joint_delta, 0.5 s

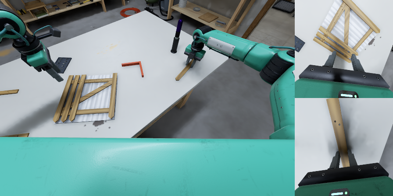R joints 79 34 -91 65 -95 80 70, 730 -282 15, 0 0 -100, -63 -78 0, 26. L joints 103 76 -96 121 -82 93 -14, 462 384 203, 0 -3 -100, -85 -52 1, 50. Torso joints 556. Base. Camera 123 1 572, 52 0 -86, 1 -100 0

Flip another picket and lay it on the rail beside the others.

R515542546571559512457493 L437482535449680318617500 B500500500
